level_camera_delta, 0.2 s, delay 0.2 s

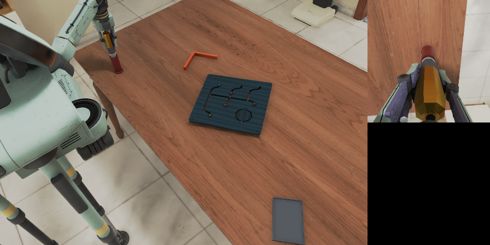R -446 844 1243, -7 100 5, -84 -3 -53, 33. Base. Camera 1014, -8 76 65, 99 11 0

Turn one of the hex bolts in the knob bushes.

R507493489500500500519
